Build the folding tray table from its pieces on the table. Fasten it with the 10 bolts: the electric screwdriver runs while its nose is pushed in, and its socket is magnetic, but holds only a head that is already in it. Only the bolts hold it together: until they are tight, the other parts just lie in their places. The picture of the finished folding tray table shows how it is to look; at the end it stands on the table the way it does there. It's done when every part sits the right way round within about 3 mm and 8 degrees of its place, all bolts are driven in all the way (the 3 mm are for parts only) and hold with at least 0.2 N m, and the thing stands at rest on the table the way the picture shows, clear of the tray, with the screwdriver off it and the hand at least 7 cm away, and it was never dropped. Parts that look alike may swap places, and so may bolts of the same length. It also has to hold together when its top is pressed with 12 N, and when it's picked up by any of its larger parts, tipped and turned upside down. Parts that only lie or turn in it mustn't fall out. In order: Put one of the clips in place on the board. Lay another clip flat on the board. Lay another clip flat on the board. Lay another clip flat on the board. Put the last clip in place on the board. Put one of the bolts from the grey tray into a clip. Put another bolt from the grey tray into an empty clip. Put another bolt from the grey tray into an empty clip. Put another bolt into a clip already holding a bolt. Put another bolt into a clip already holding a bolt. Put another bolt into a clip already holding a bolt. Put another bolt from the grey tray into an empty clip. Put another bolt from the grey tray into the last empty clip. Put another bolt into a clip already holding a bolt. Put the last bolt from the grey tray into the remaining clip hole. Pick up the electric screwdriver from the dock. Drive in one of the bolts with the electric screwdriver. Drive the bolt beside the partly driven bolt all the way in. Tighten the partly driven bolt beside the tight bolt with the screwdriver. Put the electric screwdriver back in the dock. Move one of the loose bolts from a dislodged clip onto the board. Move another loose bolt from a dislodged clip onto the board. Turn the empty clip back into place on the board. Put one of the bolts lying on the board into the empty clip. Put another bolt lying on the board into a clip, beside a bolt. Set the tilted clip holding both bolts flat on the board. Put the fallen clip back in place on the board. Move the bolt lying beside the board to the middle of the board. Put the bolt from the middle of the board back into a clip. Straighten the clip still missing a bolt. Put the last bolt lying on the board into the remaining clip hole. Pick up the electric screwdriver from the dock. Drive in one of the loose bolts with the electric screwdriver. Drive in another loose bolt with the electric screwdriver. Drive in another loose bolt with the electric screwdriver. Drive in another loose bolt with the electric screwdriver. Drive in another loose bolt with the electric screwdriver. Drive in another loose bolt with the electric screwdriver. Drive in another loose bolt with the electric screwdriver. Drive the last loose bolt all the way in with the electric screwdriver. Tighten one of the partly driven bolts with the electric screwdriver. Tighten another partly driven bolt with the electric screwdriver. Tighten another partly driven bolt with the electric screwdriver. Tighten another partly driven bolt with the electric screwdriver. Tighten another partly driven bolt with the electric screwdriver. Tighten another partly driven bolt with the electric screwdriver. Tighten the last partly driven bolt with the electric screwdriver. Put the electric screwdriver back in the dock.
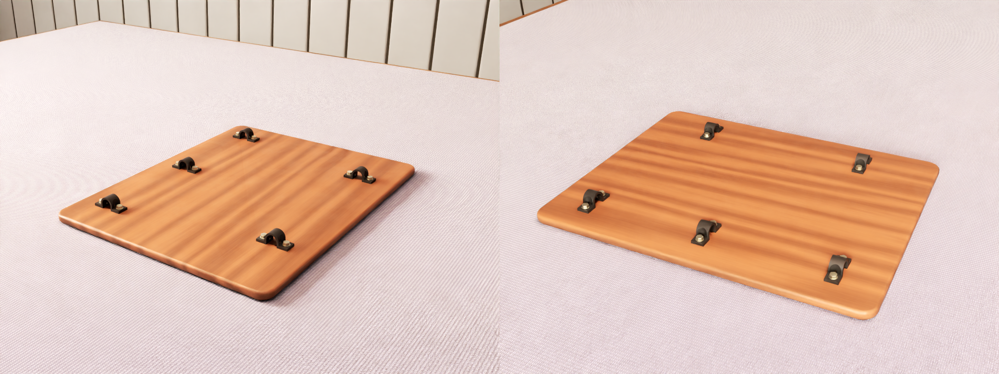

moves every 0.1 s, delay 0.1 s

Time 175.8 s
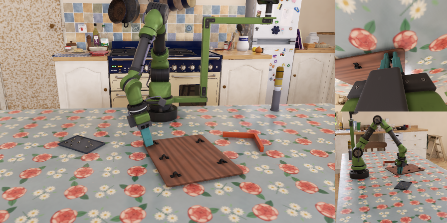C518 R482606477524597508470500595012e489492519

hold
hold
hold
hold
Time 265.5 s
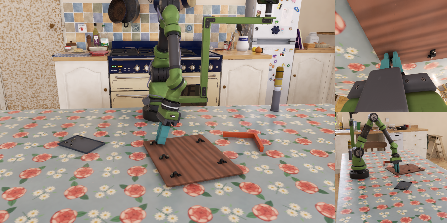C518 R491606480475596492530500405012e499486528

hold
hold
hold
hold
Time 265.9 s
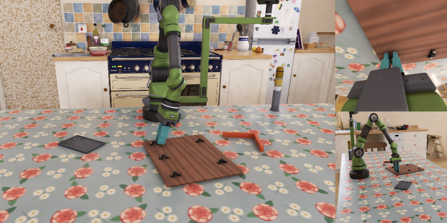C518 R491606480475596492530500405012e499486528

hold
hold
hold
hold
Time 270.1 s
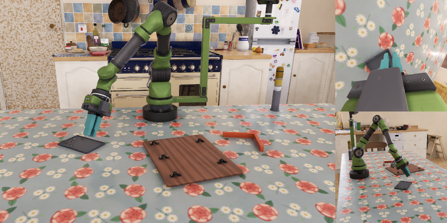C518 R426594469481587454436454439012e490494515

R465504515516514480500
R474504515513511483500
R485509511509507488500
R493517506505504494500
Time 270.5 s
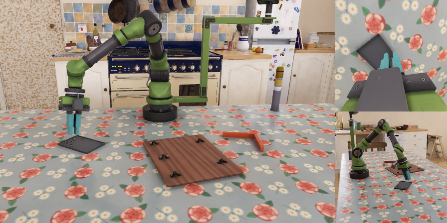C518 R413596475500597474417485446012e477503507

R498520502
R500516500
R500509499
hold
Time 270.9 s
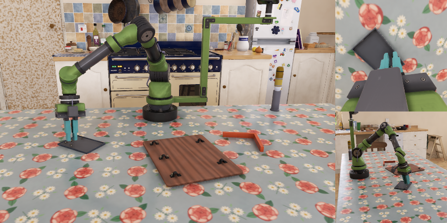C518 R412603476502597477416490447012e475507505

hold
R500500500
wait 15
R500501500
R499503500
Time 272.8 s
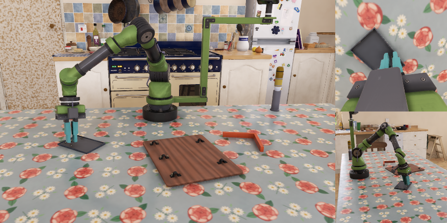C518 R412604476502597477416489447012e475507505

R499505501
R499506501
R499506500
R500504500
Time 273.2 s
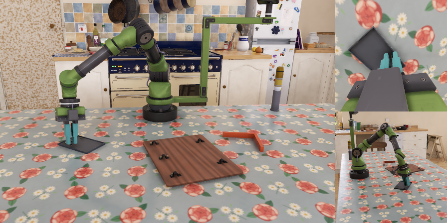C518 R411606476502597477416489447012e474508504

R500503500
R500503500
hold
R500502500
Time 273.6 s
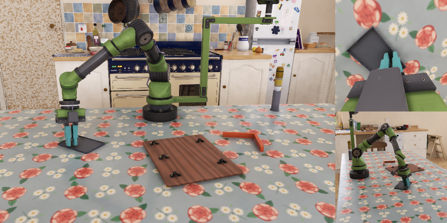C518 R411607476502597477416489447012e474509503

R500503500
R500503500
R500500500
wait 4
R500500500500500500488
hold
hold
hold
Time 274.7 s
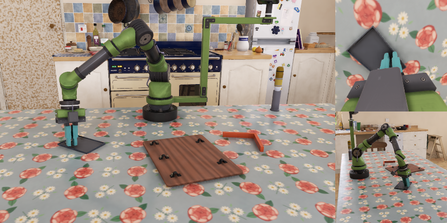C518 R411607476502597477416489447006e474509503

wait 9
R500499500
R500497500
R500494500
R501493501
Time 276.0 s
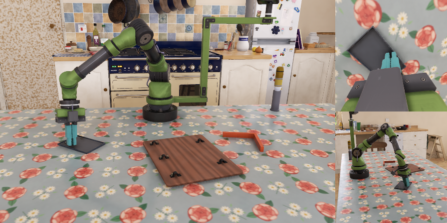C518 R411606476502597477416489447006e474508504

R502495503
R502498504
R502501503
R502503502
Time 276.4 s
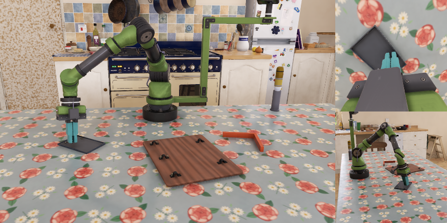C518 R412605477502597477416489447006e475507505

R501504502
R500504501
R500504501
R501503500
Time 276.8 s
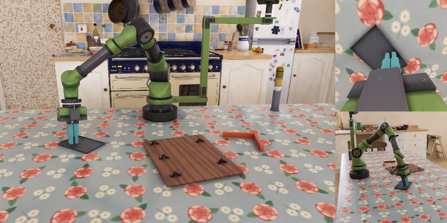C518 R412606478502597477416489447006e474507504

R500502500
R500502500
hold
R500501500500500500514
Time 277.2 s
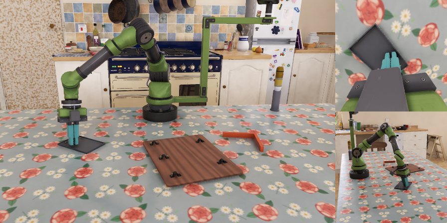C518 R412607478502597477416489447006e474508504

R500501500500500500506
hold
hold
hold
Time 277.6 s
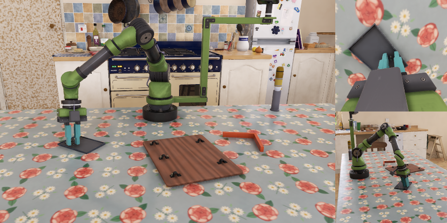C518 R413607478503597477416490447013e474508504

hold
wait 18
R500500500
R500499500497500498500
R500497499494500495500
